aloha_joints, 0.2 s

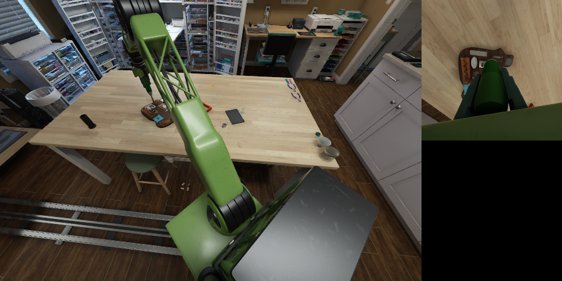R joints 7 47 75 0 58 -36, 1008 -121 164, 1 -1 -100, 48 -88 1, 37. Torso joints 555. Base. Camera -3 146 710, 48 -41 -78, -65 -76 0
[0.127, 0.826, 1.302, -0.002, 1.004, -0.629, 0.36, 0.555, 0.000, 0.000, 0.000]

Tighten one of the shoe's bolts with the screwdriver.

[0.126, 0.832, 1.303, -0.002, 1.000, -0.628, 0.28, 0.555, 0.000, 0.000, 0.000]
